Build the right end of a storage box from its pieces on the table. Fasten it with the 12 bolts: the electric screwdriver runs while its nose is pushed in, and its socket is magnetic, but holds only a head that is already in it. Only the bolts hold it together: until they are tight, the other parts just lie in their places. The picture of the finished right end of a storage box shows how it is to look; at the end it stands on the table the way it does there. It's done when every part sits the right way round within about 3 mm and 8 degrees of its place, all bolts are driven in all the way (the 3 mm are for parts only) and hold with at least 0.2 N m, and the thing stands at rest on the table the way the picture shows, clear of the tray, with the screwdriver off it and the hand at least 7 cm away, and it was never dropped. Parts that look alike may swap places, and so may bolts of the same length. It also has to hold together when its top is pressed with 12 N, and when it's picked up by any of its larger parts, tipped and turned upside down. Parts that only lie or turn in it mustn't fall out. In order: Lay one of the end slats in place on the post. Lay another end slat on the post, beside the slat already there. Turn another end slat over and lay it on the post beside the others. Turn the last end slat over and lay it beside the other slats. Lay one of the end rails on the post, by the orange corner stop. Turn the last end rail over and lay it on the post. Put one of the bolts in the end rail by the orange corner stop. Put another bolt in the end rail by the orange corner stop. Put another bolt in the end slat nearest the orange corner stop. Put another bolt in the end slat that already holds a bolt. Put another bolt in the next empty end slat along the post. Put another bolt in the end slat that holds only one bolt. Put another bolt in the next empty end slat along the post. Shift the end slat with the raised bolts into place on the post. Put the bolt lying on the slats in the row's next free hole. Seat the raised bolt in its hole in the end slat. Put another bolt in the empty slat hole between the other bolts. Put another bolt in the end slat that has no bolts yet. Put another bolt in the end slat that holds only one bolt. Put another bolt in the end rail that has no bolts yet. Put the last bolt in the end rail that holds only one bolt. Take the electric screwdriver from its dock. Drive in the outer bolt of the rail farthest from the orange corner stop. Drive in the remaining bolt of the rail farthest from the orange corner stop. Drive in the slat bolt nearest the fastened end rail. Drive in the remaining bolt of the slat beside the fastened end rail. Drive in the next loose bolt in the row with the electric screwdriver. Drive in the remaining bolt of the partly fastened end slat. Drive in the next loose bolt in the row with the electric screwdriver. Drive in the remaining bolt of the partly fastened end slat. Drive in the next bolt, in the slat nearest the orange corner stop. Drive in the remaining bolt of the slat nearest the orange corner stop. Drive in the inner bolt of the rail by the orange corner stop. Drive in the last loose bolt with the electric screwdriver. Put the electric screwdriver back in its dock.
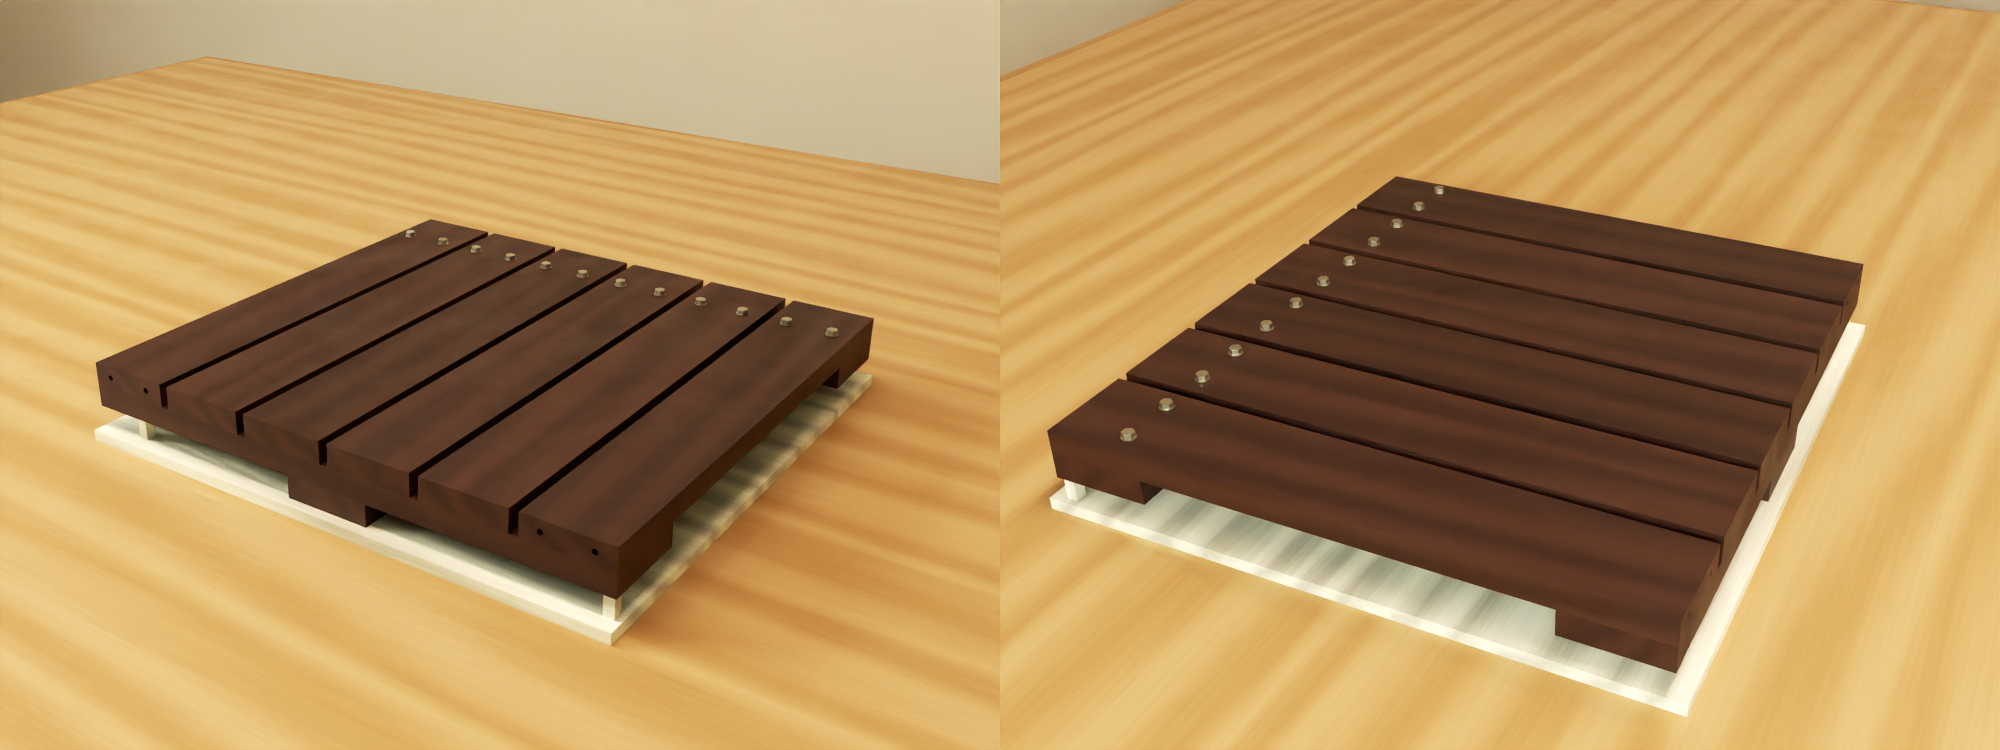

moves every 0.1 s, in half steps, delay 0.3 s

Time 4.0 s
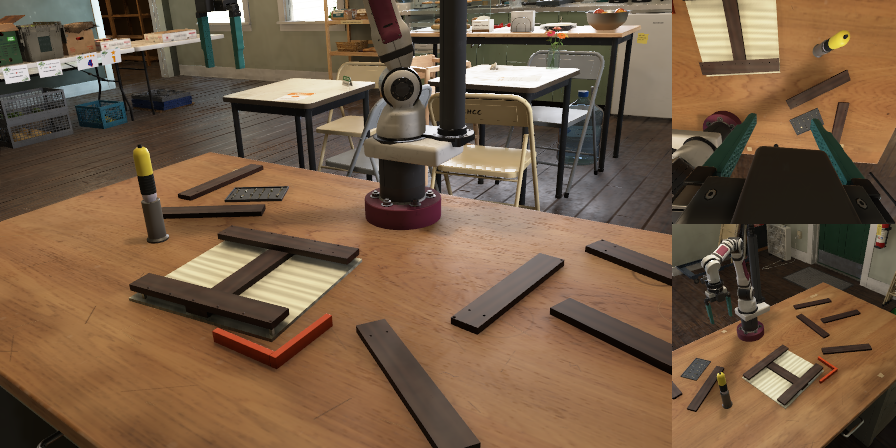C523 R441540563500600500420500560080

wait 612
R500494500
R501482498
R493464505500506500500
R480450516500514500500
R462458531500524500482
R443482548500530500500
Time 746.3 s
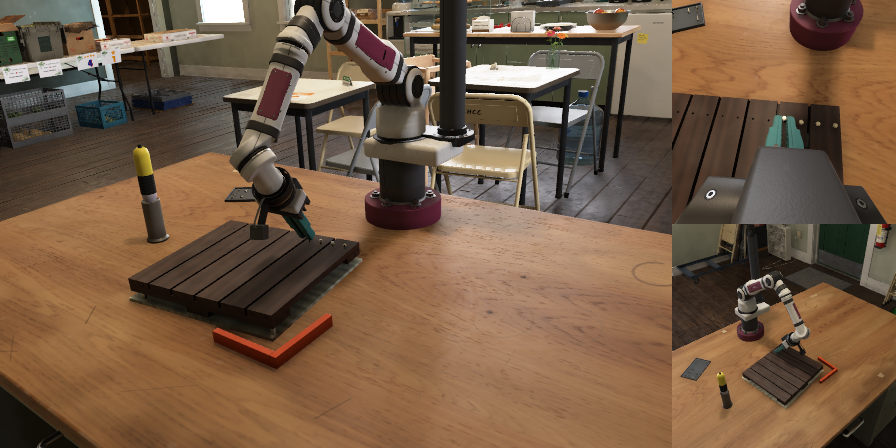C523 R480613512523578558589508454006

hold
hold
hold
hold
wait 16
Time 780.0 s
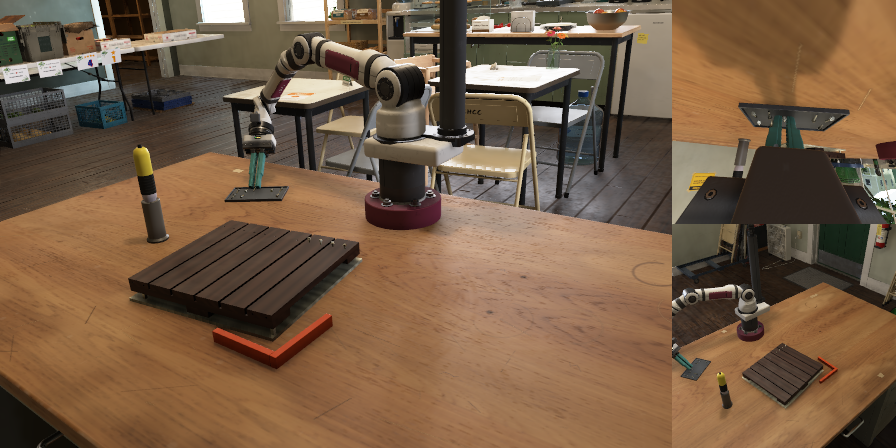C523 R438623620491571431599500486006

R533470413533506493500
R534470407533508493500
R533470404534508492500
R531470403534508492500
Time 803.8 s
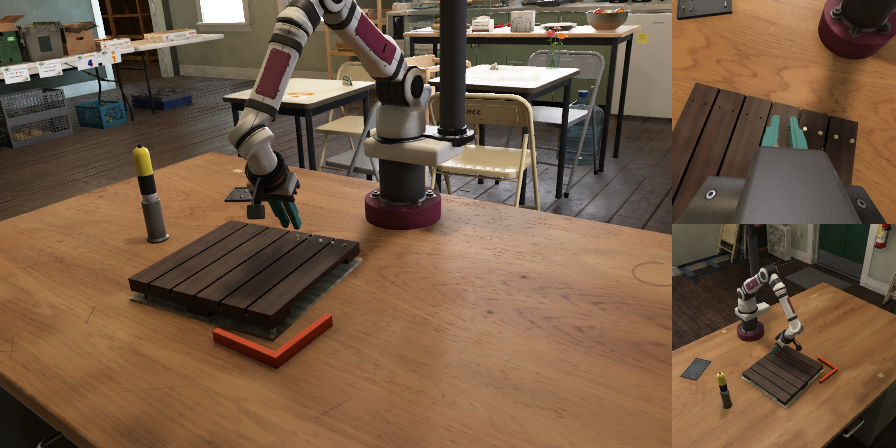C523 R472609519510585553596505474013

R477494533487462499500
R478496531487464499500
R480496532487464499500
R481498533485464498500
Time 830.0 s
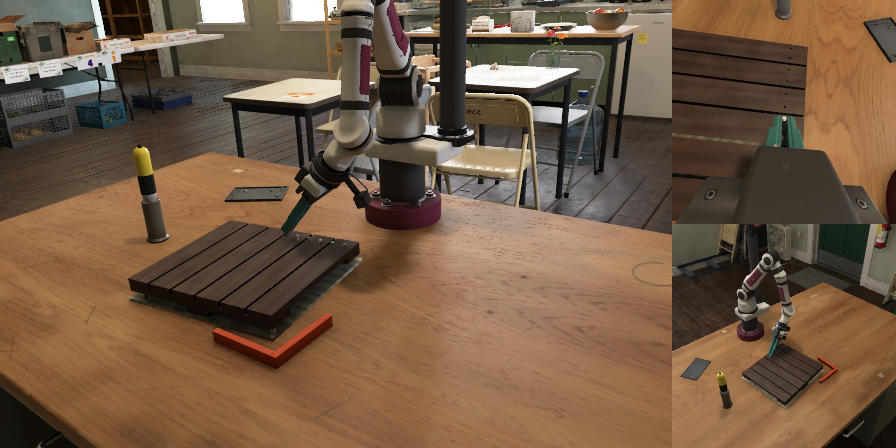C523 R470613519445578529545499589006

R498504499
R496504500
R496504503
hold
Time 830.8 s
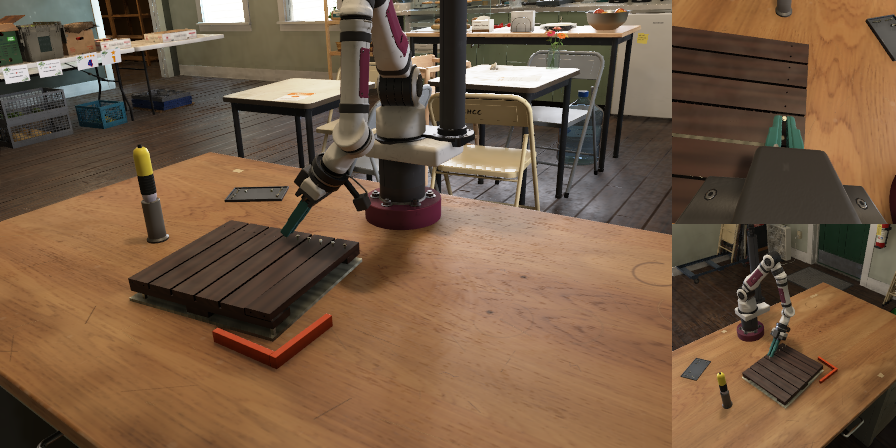C523 R469614519445579529545499589006

R500502500
R499502502
hold
hold
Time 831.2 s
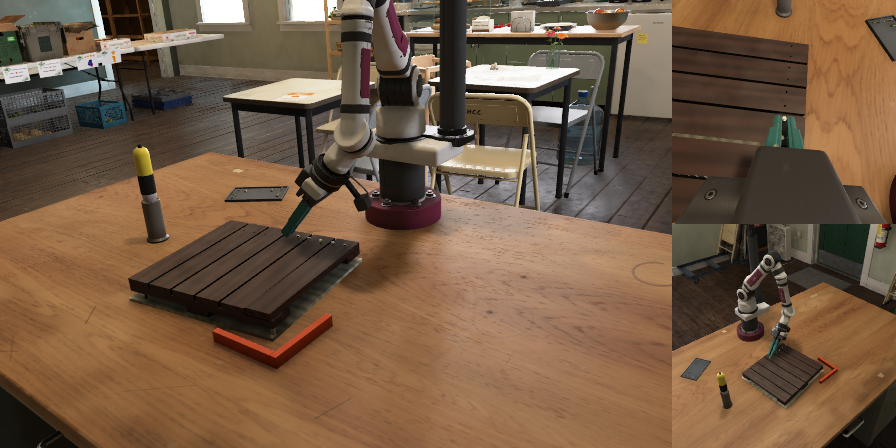C523 R470614519445578529545499589006

hold
hold
hold
hold
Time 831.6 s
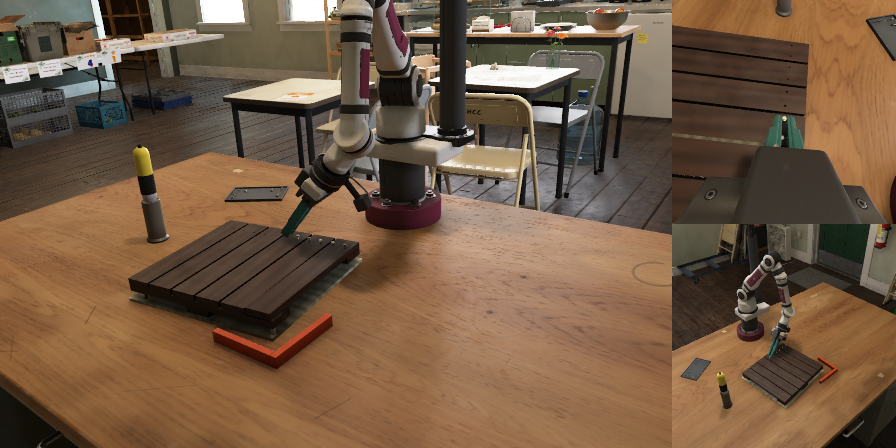C523 R469614519445578529545499589006

hold
R500504500
R500504500500502500514
R500502500500500500506
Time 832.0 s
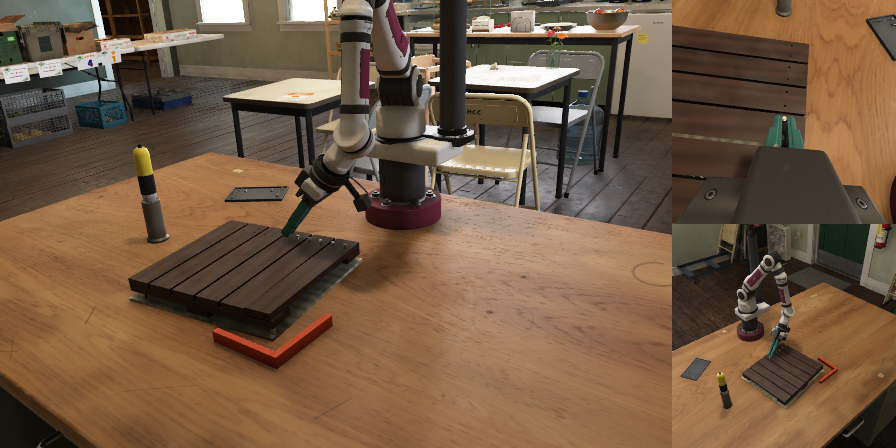C523 R469614519445578529545499589006

R502500501500500500500
hold
R500500500
hold
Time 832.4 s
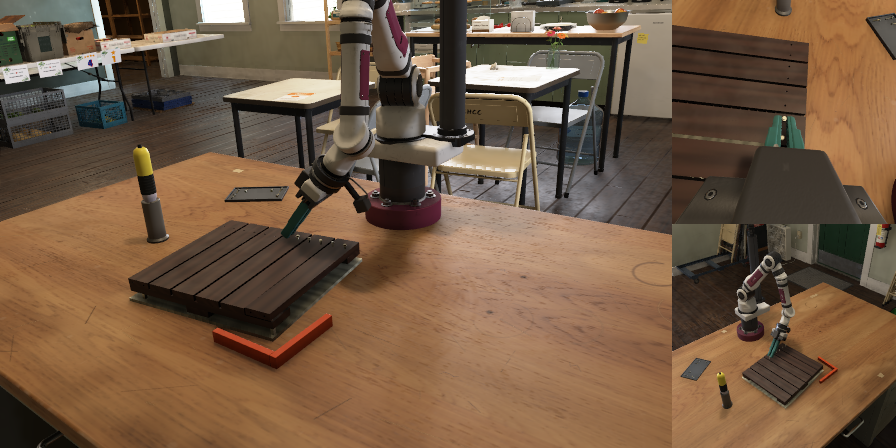C523 R470614519445578529546499589012

hold
hold
hold
hold
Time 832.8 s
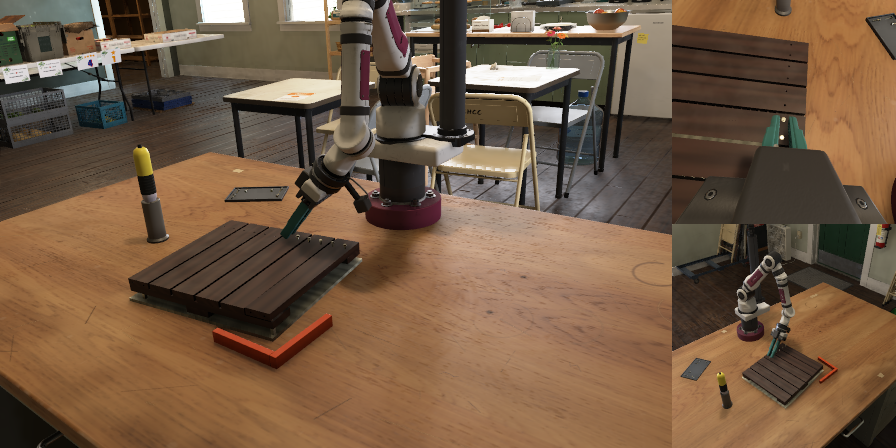C523 R470614519445578529546499589012

hold
hold
hold
hold
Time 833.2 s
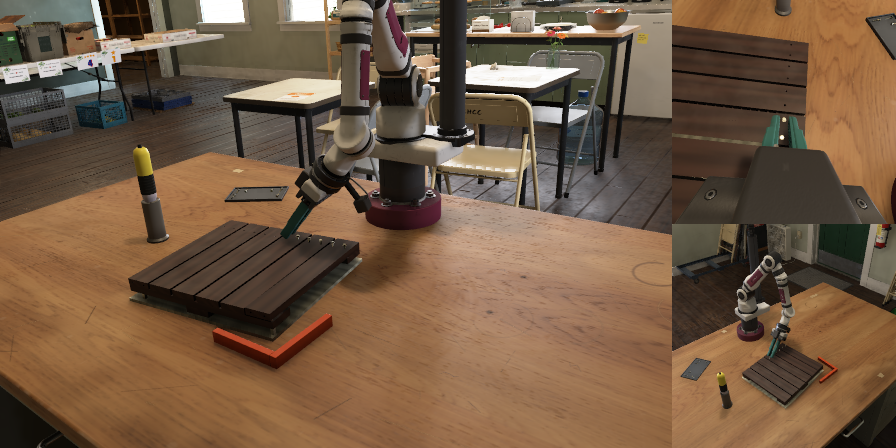C523 R470614519445578529546499589012

hold
hold
hold
hold
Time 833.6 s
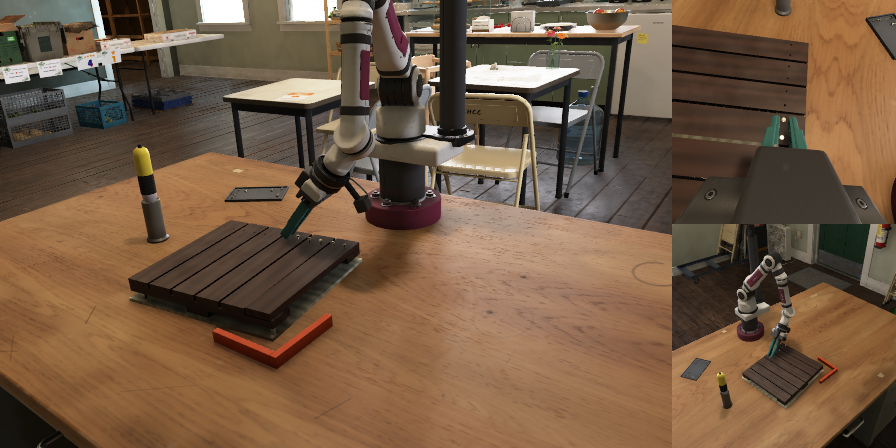C523 R470614519445578529546499589012

hold
hold
hold
hold
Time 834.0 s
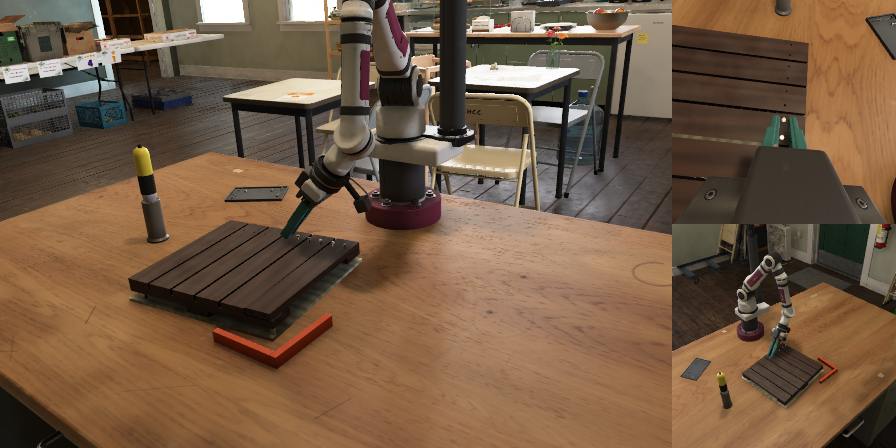C523 R470614519445578529546499589012

hold
hold
hold
hold
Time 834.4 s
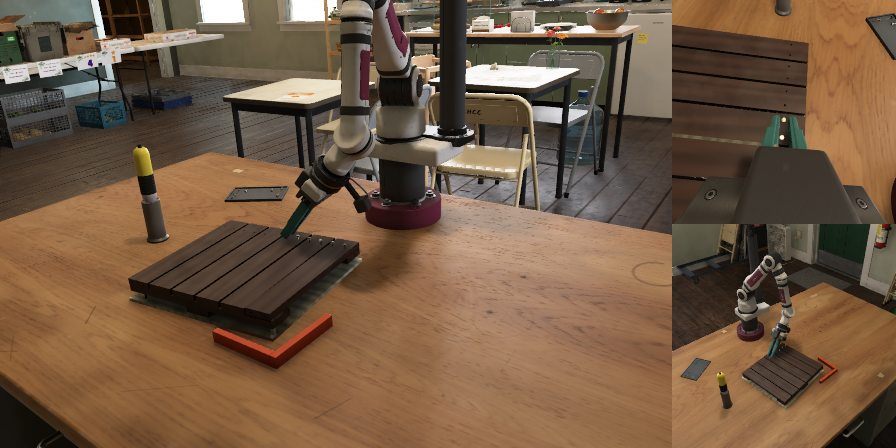C523 R470614519445578529546499589012

hold
hold
hold
hold
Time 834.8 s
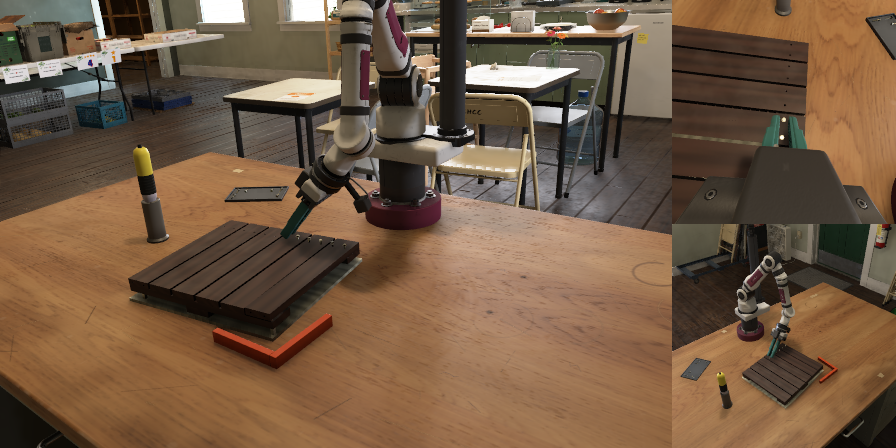C523 R470614519445578529546499589012

hold
hold
hold
hold
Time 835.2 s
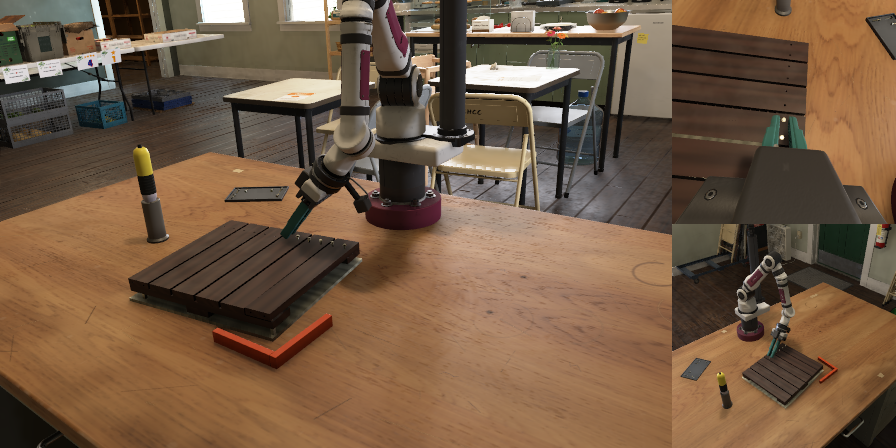C523 R470614519445578529546499589012

hold
hold
hold
hold
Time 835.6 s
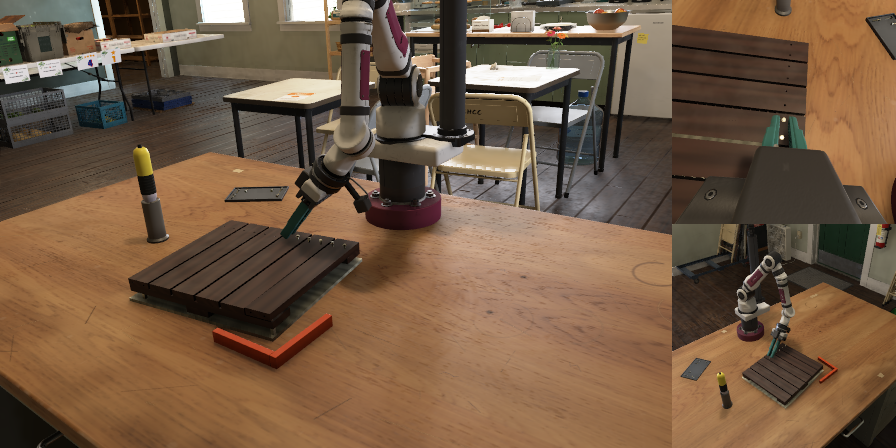C523 R470614519445578529546499589012

hold
hold
hold
hold
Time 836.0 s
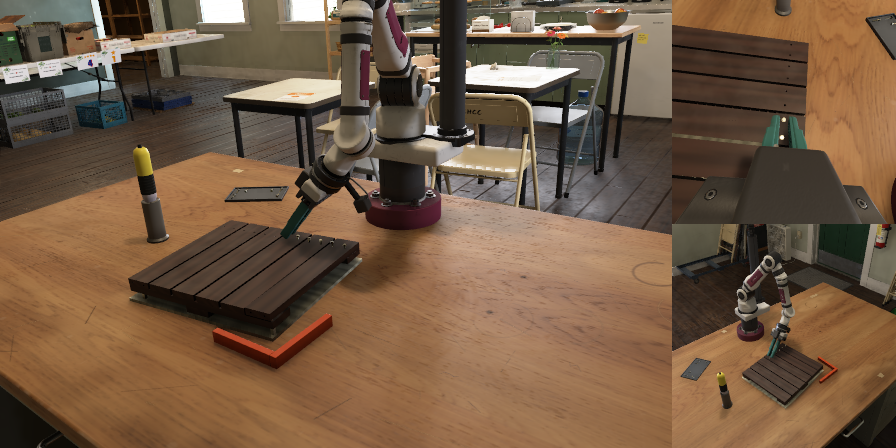C523 R470614519445578529546499589012

hold
hold
hold
hold
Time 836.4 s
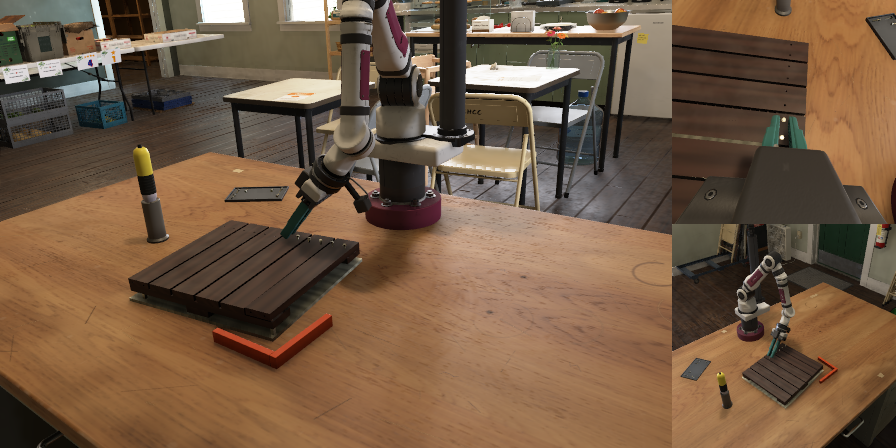C523 R470614519445578529546499589012

hold
hold
hold
hold
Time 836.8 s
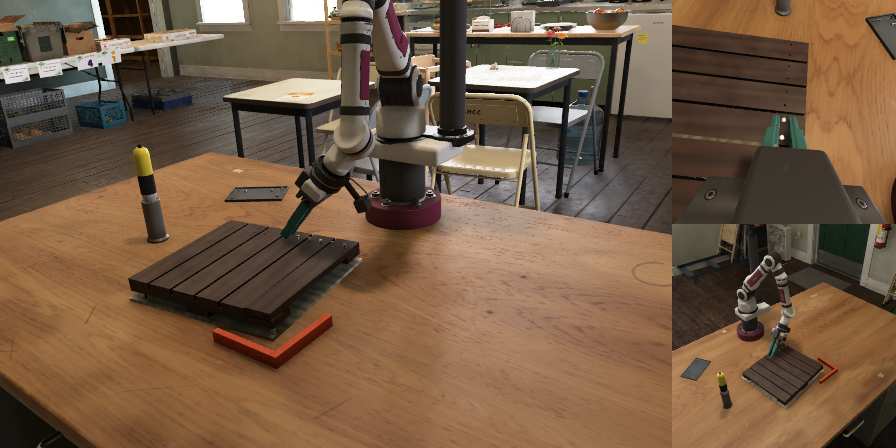C523 R470614519445578529546499589012

hold
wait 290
R500494500
R500482500501496498500
R499472490498488495500
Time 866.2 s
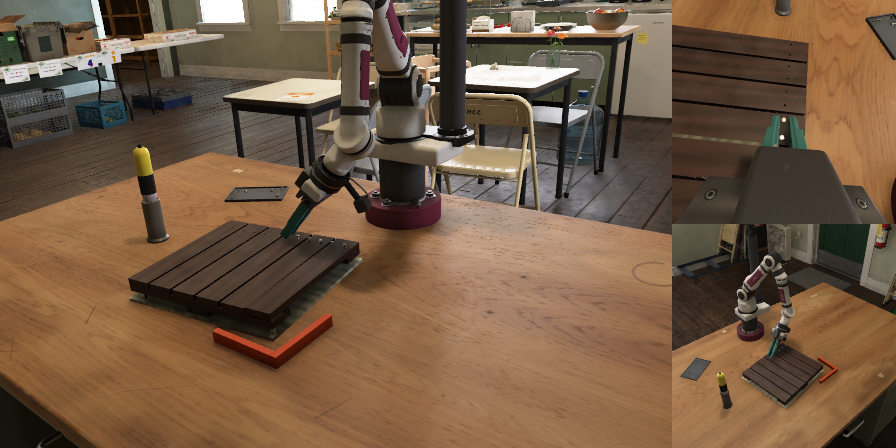C523 R470614519445578529546499589012

R496470475496476491500
R496476459495468488500
R494484446494464485500
R494492437495464484500
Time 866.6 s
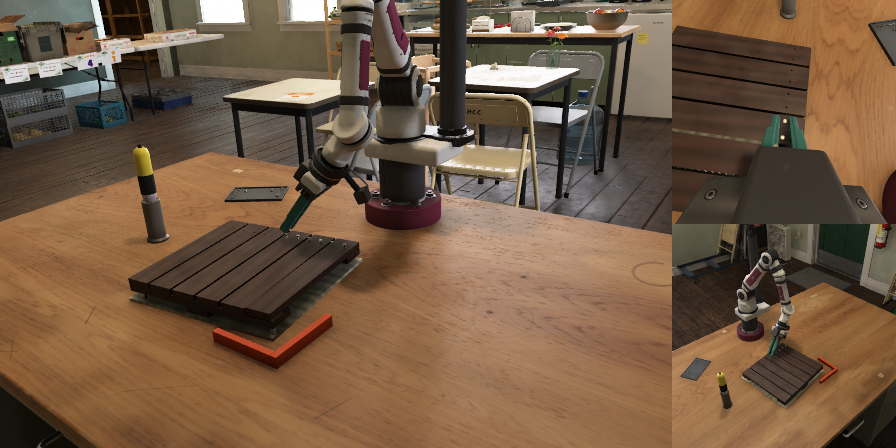C523 R469610516446581523538499593012

R493496434497464485500
R493496434497464485488
R493496434497462485500
R495498435500464484500
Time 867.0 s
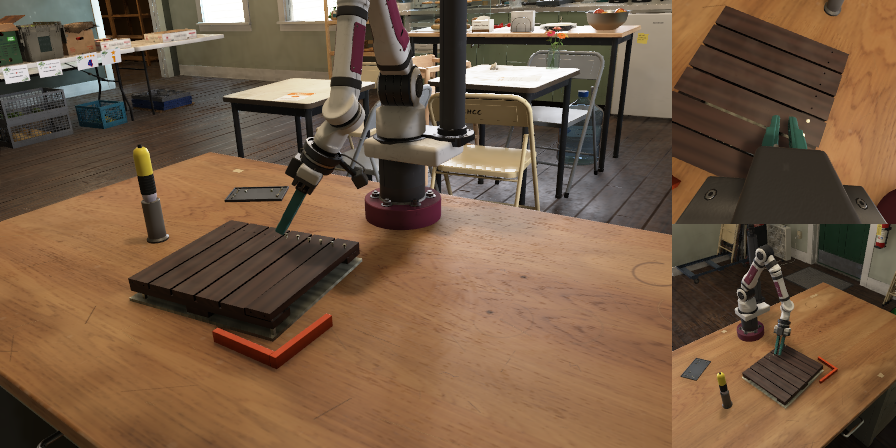C523 R468608504451587508513499599012

R495498440502466485500
R494500442501468487500
R495500444501468487500
R494500446502468488500
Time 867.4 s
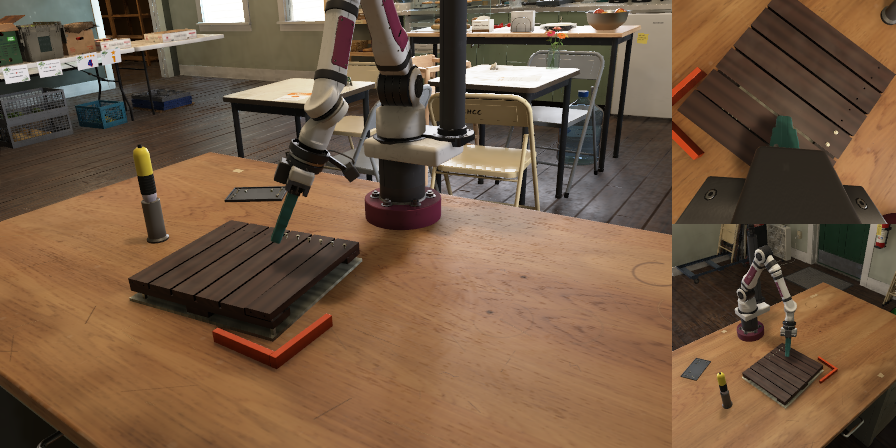C523 R467607491461592497488498599000

R494502449502470488500
R493504448502470488500
R494504446505468487500
R495506442505466487500
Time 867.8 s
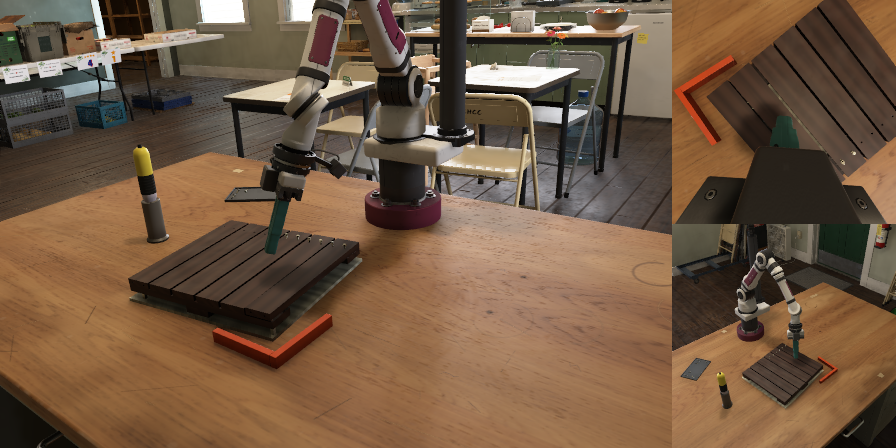C523 R466607480471595491467499594000

R498508442505464487500
R496510441507462488500
R495512440510462487500
R495512440510462487500
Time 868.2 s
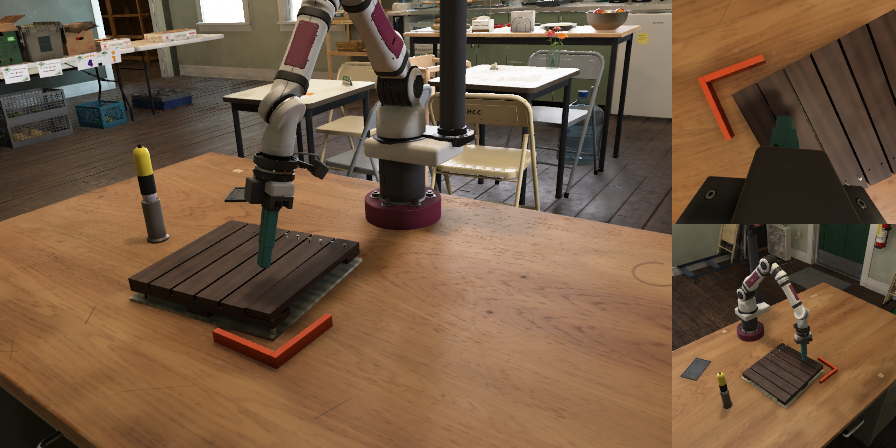C523 R465609469482598489446499584000

R494512442510462490500
R493512443510462490500
R494514446512464491500
R496516459508470493500
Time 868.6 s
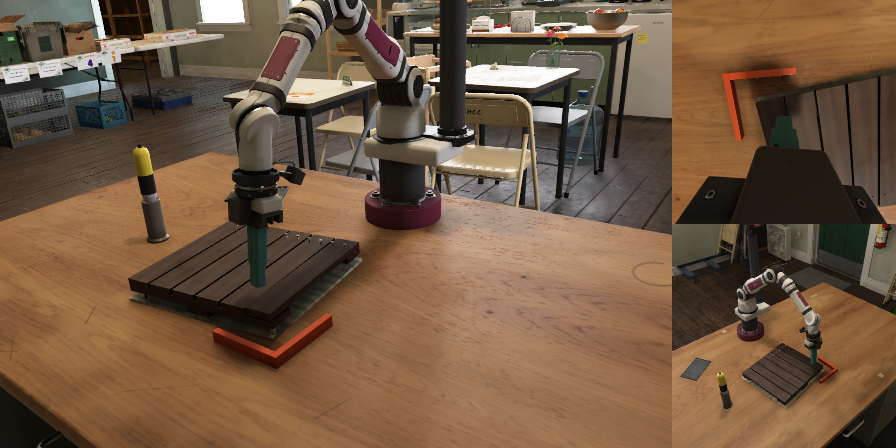C523 R464611456494600494426499567000

R498522478505480496500
R499520493503490499500
R498512499
hold
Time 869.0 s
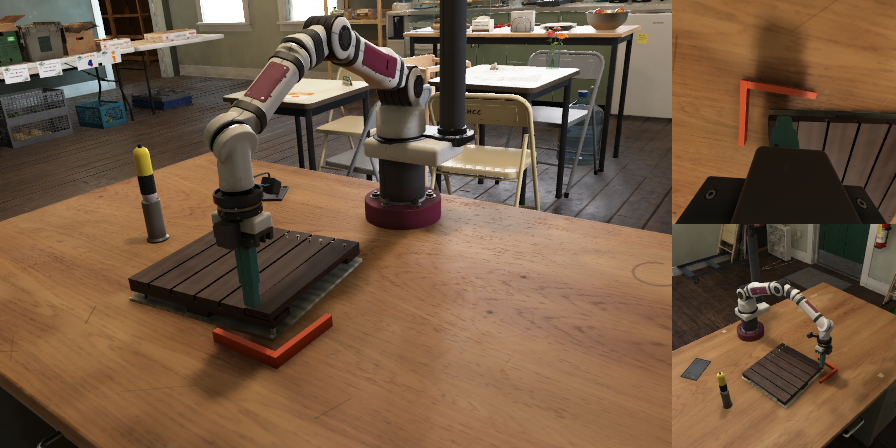C523 R463614448500600500413500550000

hold
hold
hold
hold
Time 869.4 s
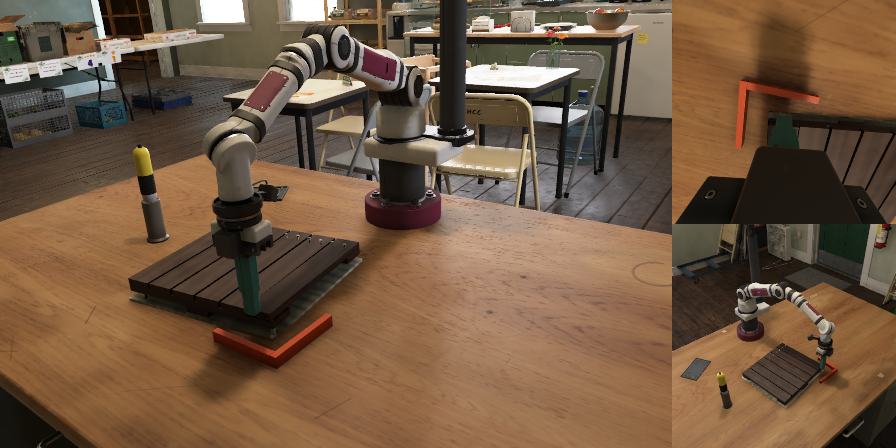C523 R463616448500600501413500549000

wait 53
R500506500
R499512497
R499516497
R500512500
R501506503
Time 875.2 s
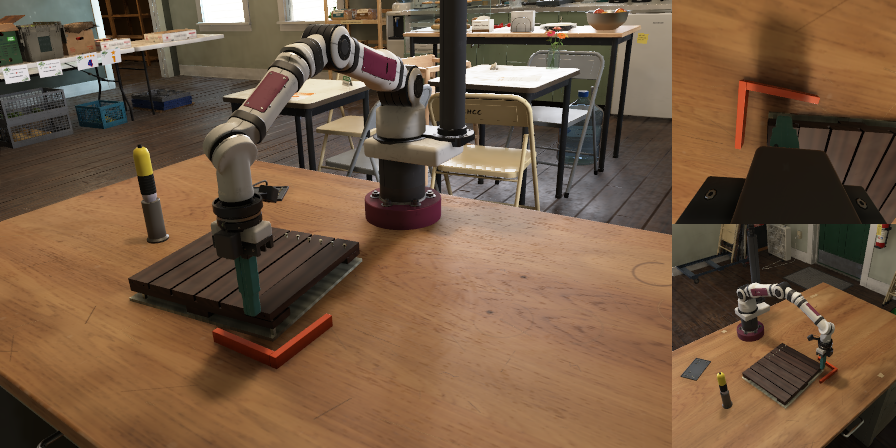C523 R463617448500600501413500549000

R502502505
R502500505
R503500504
R501498503
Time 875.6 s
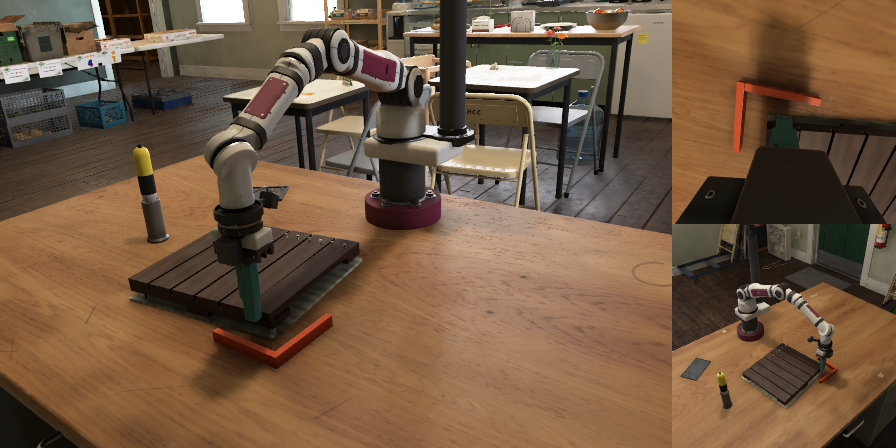C523 R463619448500600501413499549000

R501496503
R501494503
R502496501
R503498499
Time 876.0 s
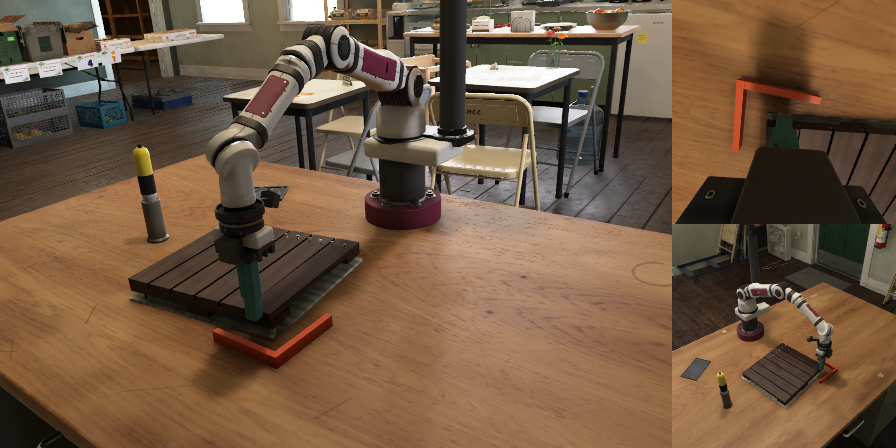C523 R463618449499600500413499549000

R504498500500498500500
R504498500
R504500500
R504502500
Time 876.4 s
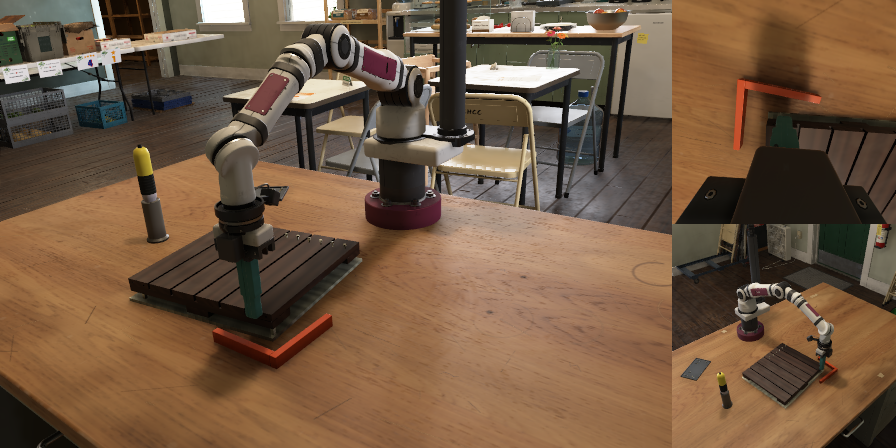C523 R463617448499600500413499549000

R503504502
R502508501
R502510501
R498506499
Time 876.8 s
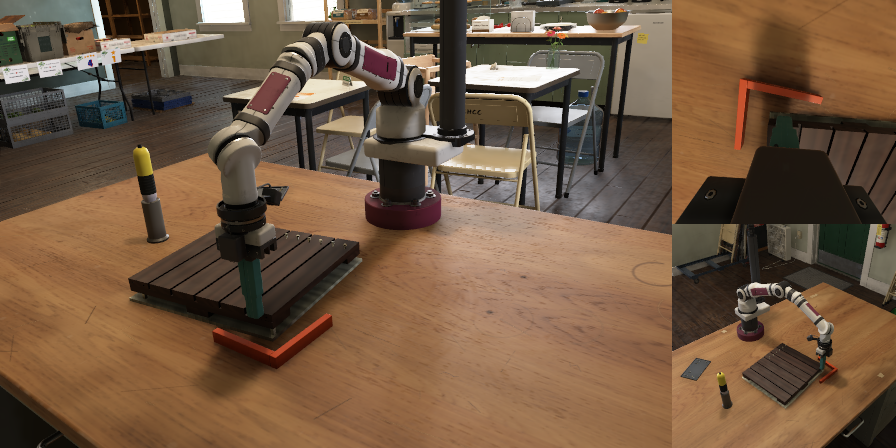C523 R464617448499600500412499548000

R497502496
R497490494
R497478496
R499480497
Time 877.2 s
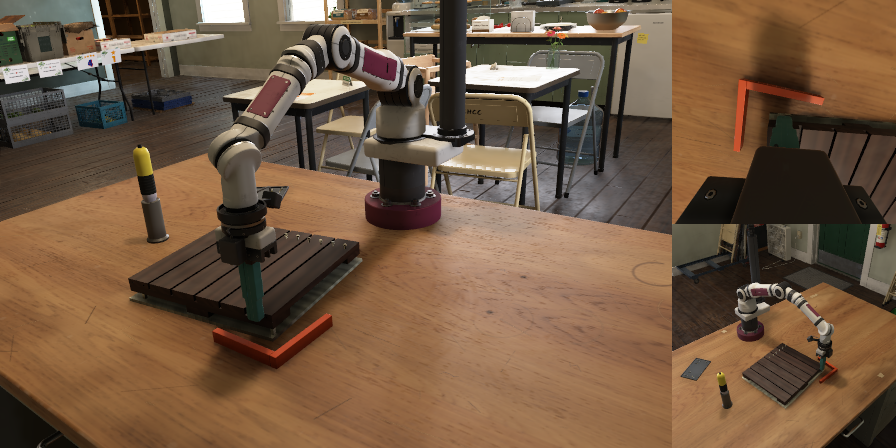C523 R464619448499600500412499548000

hold
hold
hold
hold
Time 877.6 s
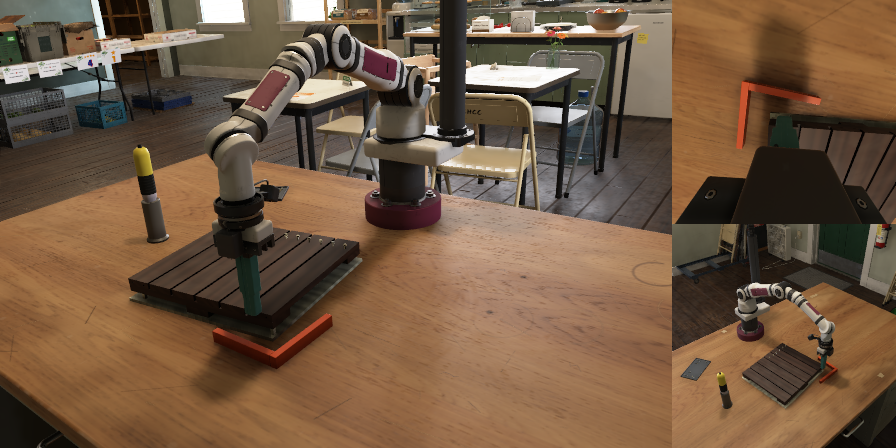C523 R464615447499600500412499548000

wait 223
R500494500
R499482502
R498472512503500499514
R494468540507498495512
R488470571510496494500
R484480594513494493500
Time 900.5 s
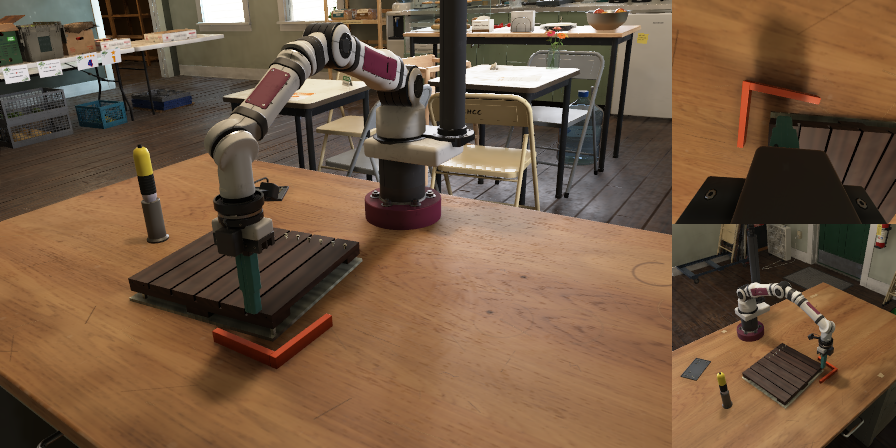C523 R463613448499600500412499548000

R482488607513494493500
R481492611516494493500
R480492613516494493500
R480492613516494493500
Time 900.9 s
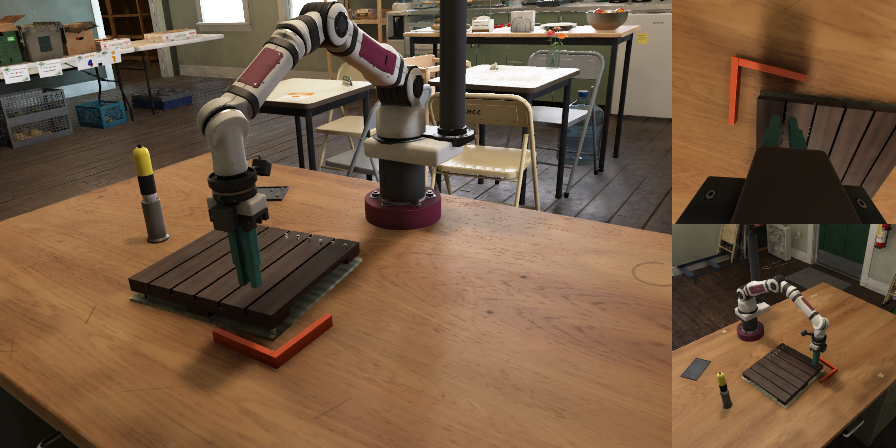C523 R461608462503600507411500545012

R480490613515494494500
R482490614515494494500
R480494613516494495500
R480496613517494494500
